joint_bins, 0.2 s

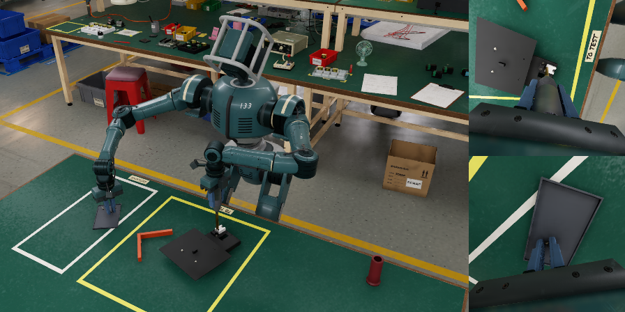R joints 65 54 -79 80 -103 78 -37, 505 -352 15, 1 0 -100, 90 -44 1, 11. L joints 89 34 -86 108 -90 93 -26, 420 101 174, 0 -1 -100, -98 17 0, 37. Torso joints 352. Base. Camera 1550 816 1202, -74 -42 -53, -49 87 -1

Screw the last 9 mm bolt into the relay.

128 130 128 129 128 128 127 26 128 128 128 128 128 128 128 0 128 128 128 128
